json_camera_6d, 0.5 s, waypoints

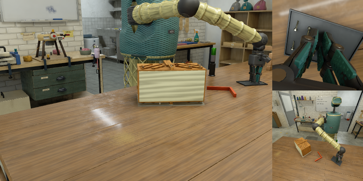R 723 -72 1457, 1 96 27, -99 5 -15, 11. Base. Camera 387, -1 -96 -29
{"arm": {"position": [0.723, -0.072, 1.457], "rotation": [0.157, 0.267, -0.951, -0.988, 0.055, -0.148], "gripper": 0.011}, "base": [0.000, 0.000, 0.000]}

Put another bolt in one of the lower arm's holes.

{"arm": {"position": [0.724, -0.060, 1.459], "rotation": [0.157, 0.267, -0.951, -0.988, 0.054, -0.148], "gripper": 0.012}, "base": [0.000, 0.000, 0.000]}
